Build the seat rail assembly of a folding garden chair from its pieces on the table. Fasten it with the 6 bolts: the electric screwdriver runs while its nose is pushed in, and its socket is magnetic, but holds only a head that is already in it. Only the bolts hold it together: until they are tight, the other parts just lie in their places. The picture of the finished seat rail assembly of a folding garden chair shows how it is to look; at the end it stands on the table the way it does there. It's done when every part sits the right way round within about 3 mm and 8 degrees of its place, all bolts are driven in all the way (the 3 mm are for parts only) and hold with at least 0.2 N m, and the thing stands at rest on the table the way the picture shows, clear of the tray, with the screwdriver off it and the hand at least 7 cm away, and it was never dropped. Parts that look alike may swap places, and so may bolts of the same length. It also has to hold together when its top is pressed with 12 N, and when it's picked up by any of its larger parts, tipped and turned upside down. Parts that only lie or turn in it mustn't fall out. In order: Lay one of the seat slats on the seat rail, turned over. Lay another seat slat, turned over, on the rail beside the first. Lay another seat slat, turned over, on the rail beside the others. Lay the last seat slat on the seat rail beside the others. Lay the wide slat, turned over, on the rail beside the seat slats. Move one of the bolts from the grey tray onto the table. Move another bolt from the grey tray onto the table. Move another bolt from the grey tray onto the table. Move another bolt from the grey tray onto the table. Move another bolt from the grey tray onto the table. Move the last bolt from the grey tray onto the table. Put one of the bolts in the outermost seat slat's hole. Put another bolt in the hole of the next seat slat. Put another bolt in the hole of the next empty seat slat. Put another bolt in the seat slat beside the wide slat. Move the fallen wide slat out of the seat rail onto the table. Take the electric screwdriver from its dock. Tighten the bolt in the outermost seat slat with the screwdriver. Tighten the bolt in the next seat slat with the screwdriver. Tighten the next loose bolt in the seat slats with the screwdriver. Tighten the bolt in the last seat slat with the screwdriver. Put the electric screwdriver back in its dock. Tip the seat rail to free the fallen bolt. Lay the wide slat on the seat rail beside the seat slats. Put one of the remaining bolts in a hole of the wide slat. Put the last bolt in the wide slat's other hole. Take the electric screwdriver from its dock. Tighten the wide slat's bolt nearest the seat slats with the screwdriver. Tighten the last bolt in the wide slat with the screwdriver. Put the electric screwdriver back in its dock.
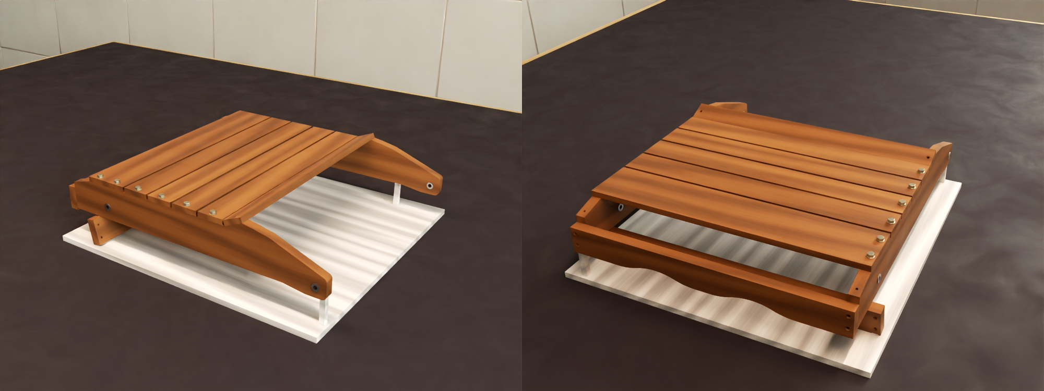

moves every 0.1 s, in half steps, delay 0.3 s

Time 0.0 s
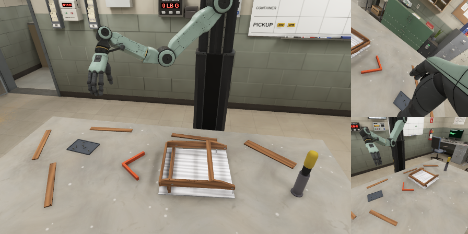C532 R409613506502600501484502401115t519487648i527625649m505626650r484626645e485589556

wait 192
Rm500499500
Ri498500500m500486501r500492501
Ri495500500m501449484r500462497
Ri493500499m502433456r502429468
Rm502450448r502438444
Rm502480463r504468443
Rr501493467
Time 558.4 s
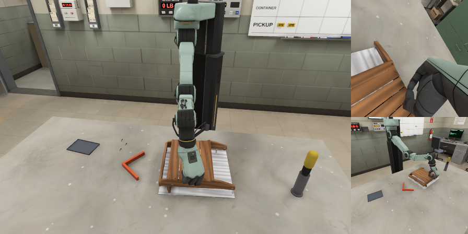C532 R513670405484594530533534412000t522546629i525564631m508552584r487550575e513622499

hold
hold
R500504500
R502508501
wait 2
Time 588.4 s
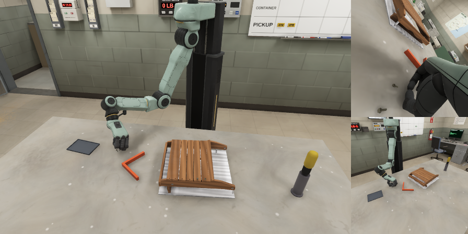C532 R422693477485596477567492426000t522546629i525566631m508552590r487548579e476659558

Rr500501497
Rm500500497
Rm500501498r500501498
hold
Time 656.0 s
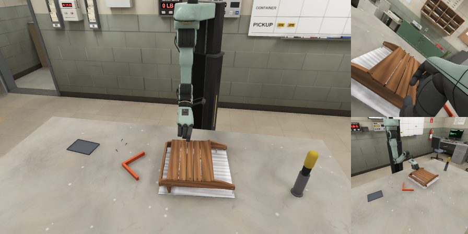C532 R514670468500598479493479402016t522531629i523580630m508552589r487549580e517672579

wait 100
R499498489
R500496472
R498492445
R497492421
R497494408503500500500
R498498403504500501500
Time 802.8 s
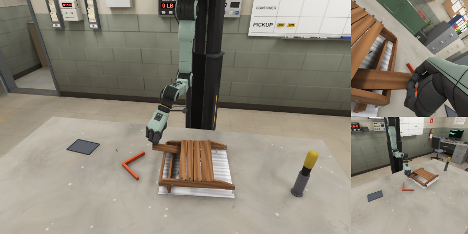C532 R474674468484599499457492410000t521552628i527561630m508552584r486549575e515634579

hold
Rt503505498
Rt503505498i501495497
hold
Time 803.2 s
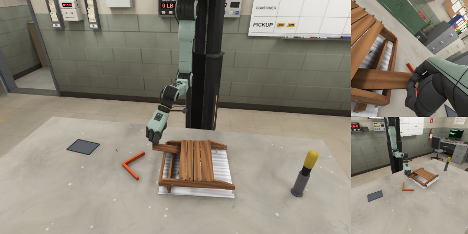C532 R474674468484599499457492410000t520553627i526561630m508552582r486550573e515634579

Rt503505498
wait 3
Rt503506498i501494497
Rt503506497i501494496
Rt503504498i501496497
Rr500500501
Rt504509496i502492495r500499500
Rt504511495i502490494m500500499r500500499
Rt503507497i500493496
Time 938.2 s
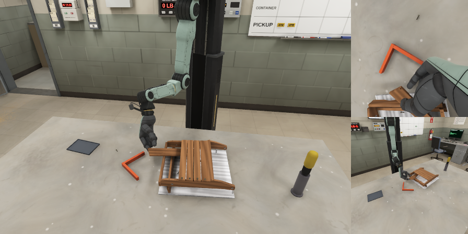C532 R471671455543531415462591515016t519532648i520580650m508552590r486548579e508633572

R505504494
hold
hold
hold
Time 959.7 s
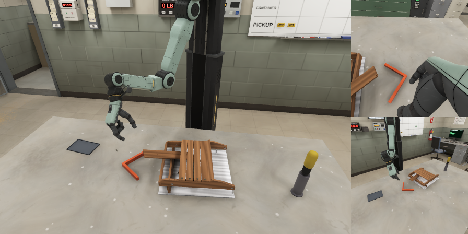C532 R441657467550587503446534423043t519514649i519598649m508552589r486548580e484622551

R531486468492452519500
R529486470494454521500
R528486471494454521500
R530486473492452519500
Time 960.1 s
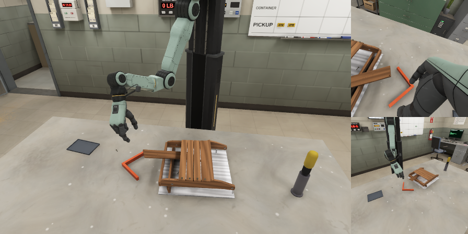C532 R446654461532594514474523406043t519514649i519598649m508552589r486548580e485620546

R535492466493454518500
R542502460495458516500
R546514455496472512500
R545526454498486506500
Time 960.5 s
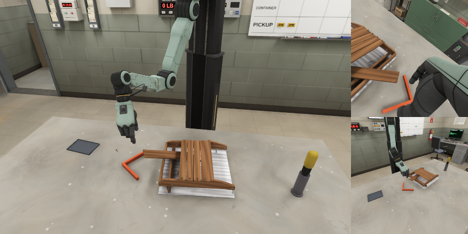C532 R452651454511598517507516402043t519514649i519598649m508552589r486548580e486619541

R536526465
R520518478
R509508489
R502502497
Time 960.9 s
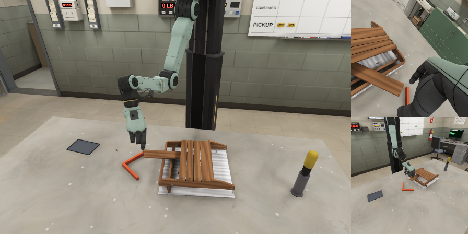C532 R461654444498599515528515405043t519514649i519598649m508552589r486548580e490617536

hold
hold
hold
hold
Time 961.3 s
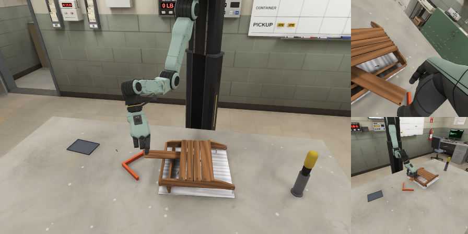C532 R464656441498599515528515405043t519514649i519598649m508552589r486548580e491616535

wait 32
R502506501499500504500
R504516501497500510500
R509526502495498516500
R513534503493498522500
R512534504494500521500
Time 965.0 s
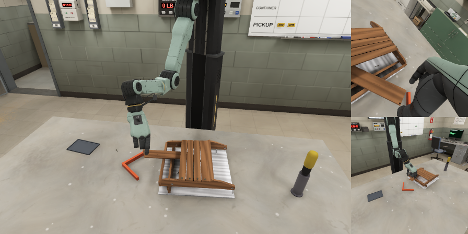C532 R464657441497599515528515405043t519514649i519598649m508552589r486548580e491617535

R507528503494498513500
R502520501497498507500
R502518501
R503516500
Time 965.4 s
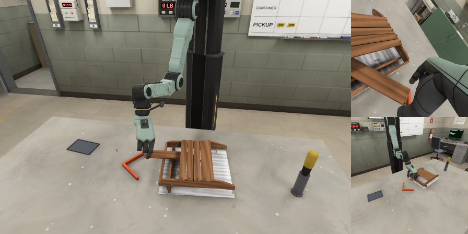C532 R465664441483598511526515405043t519514649i519598649m508552589r486548580e497621541

R501512498
R500506500
hold
hold
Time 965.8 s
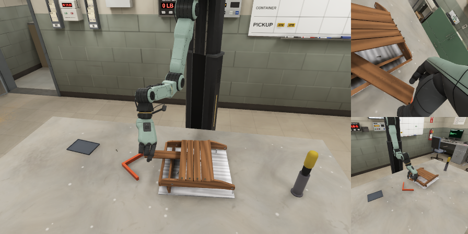C532 R465668441479597509527514405043t519514649i519598649m508552589r486548580e499623543

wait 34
Rt500501500i500499501
Rt500504500i500495501
Rt500505500
Rt500505500i500495500
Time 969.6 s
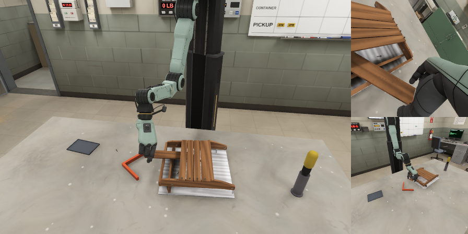C532 R465668441480597509527514405043t519514649i519598649m508552589r486548580e499623543

Rt500504500i500494500
Rt500504500i500494500
Rt500504500i500494500
Rt501504500i501493500
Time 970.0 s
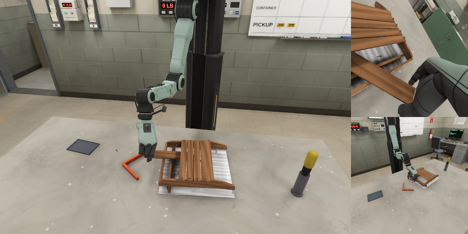C532 R465668441480597509527514405035t519519649i519593650m508552589r486548580e499623543

Rt500505500i501493500
Rt500505500i501493500
Rt500501499i500497499
Rt500505499i501494499m500500499r500501499
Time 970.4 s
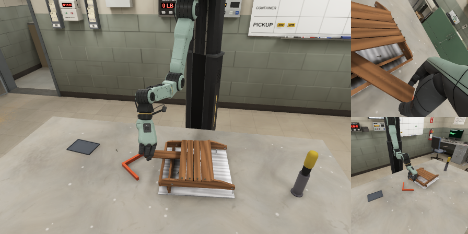C532 R465668441480597509527514405027t520523649i520585651m508552589r486548580e499623543

Rt500510498i501490498m500500496r500500497
Rt500512498i501488497r500500496
Rm500500496
R488496498500502500500m500500496r500500496
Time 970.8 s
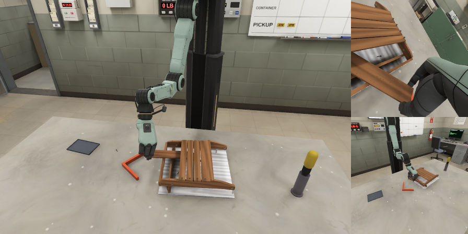C532 R466668441480597509527514405024t520524649i520582650m508553589r486548579e499623543

R477490497m500500496
R460488499497508498500m500500496r500501497
R443490503495514493500m500500496r500501497
R439494513493520489500r500501497
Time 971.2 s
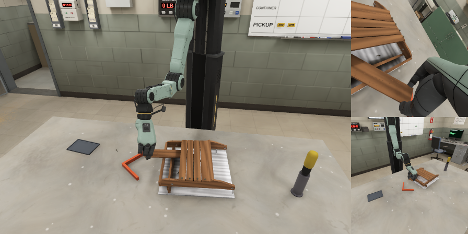C532 R465668441480597509526514405024t519524649i520580650m508553584r486548575e498623542

R441500522492524488500m500500497r500501497
R445506533490526487500m500500497r500501497
R448508540491528485500m500501497r500501498
R454514545493530484500r500502498
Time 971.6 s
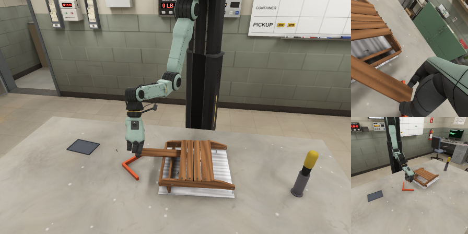C532 R454666442485599508517510402024t519524649i520580650m509553579r486549571e494621542

R460518547493530484500
R467526551495528483500t501508499i501494499
R473528550497526482500t500504500i500497500
R505494491500496503500
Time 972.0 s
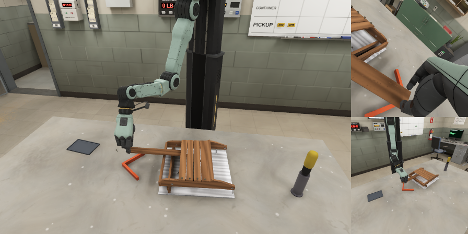C532 R442669452500600502493502400013t520532647i521573648m509554576r486552567e491624549

Rt500503500i500497500
Rt500504500i500497500
Ri500496500
Rt500504499i500496499
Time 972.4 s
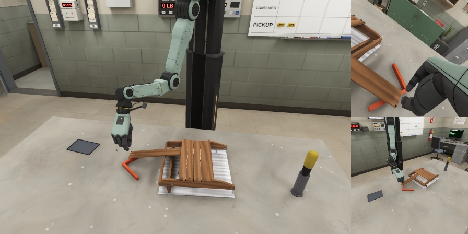C532 R440670455504600499487500401006t520537647i522569648m509554576r486552567e491626554

Rt500504499i500496499
hold
Ri500498500
Rt500501500i500498500
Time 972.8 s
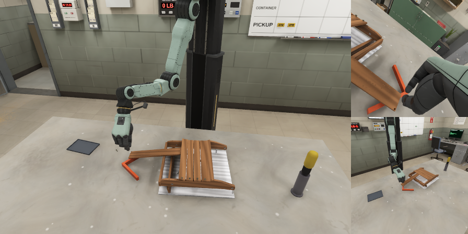C532 R440670455504600500487501401000t520541647i522565648m509554576r486552567e491625553

Rt500502500
Ri500498500
Rt500502500i500498500
Rt500502500i500497500
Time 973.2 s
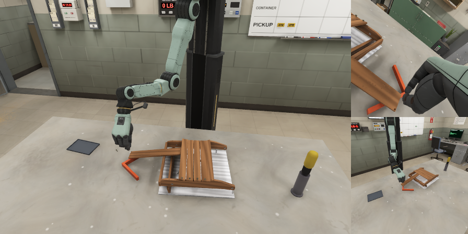C532 R440670455504600500487501401000t520543646i523563647m509554576r486552567e491625553

Rt500503500
Ri500497499
Rt500504499i500496499
Rt500504499
hold
Rt501505499i501496499
hold
Rt500505499i501495499
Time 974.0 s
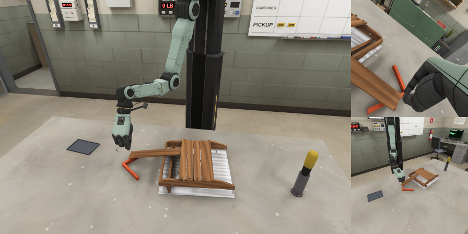C532 R440670455504600500487501401000t520545647i523561648m509554576r486552567e491625553

hold
Rt500506499i500494498
Ri501494498
Rt501507498i501494498
Ri501493498
Rt501507498
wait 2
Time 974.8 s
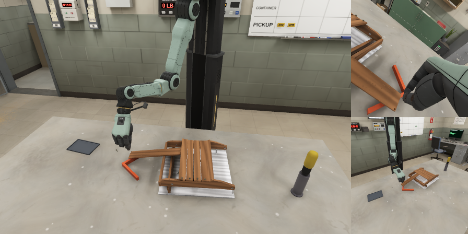C532 R440670455504600500487501401000t520546648i523560649m509554576r486552567e491625553

Rt501508498
hold
Ri501493498
hold
Rt501508497
Rt501509497
Rt501510497
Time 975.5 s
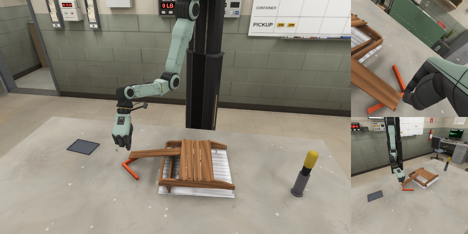C532 R440670455504600500487501401000t520545648i523560650m509554576r486552567e491625553

Ri501492497
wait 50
R500496500t501509498i501494498r500500501
R500480500t500499499i499504500m500499504r500498504
R508464499t500485501i497521502m499499507r500499506
R531452499500498497500t500476501i497525501m499498510r500497509
R556450501501496496500t500480501i498524500m500499509r500498508
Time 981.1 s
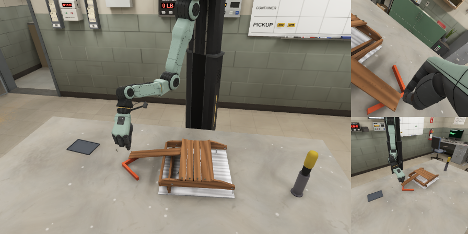C532 R440670455504600500487501401000t519546648i523560650m509554576r486552567e491625553

R580464500501496493500m500500506r500499506
R594480498500496490500t500497499r500500503
R598488499500496490500m500501502
R594488498500496490500m500500501
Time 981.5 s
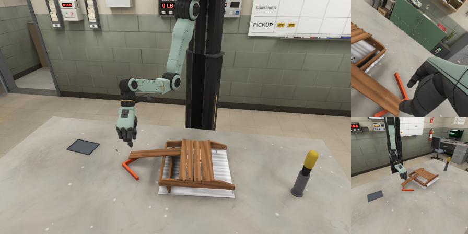C532 R447660455505600500488501401024t519525649i520584651m508552586r486549577e493626553

R585490499500496490500
R571490498499498492500
R548494497499498494500
R527496498
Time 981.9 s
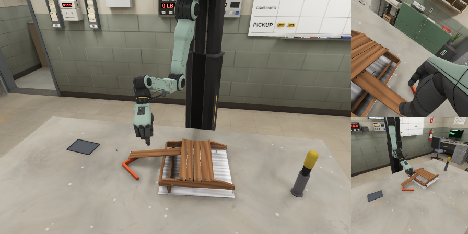C532 R470656455512599500491501400030t519523648i520590650m508552590r486549580e500628556

R512500502
hold
R500500500
hold
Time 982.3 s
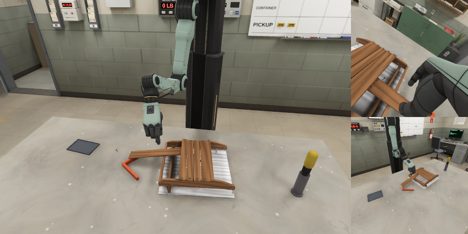C532 R480655454515599500492501400030t519523648i520590650m508552590r486549580e504629558

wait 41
Rt500499500i499501500
Rt500492502i499510501
Rt500479502i500518501
Rt500471500i500528499
Rt501476498i501524497
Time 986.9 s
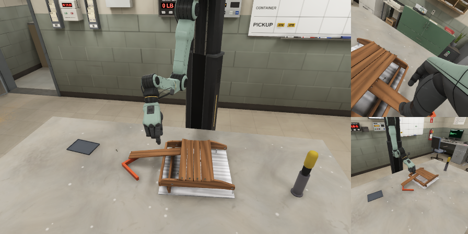C532 R480655454515599500493501400030t519522648i520590650m508552590r486549580e504630558

Rt500485497
hold
Ri500504499
hold
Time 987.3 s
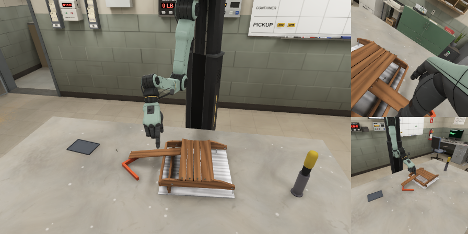C532 R480655454515599500493501400074t519493649i519620650m508552590r486549580e504630558

Rt500501500i499498500
Rt500505501i499493501
Rt500508501i500490501
Rt500510501i500490501
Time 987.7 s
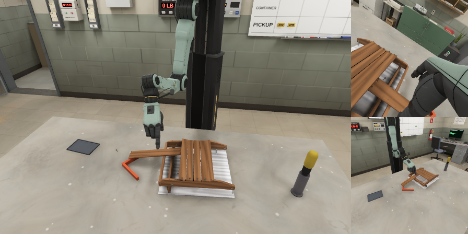C532 R480655454515599500493501400082t519487647i520624649m508552590r486549580e504630558

Rt500510500i500490500
Rt500510500i500490500
Rt500510500i500490496
Rt500509499i500490491
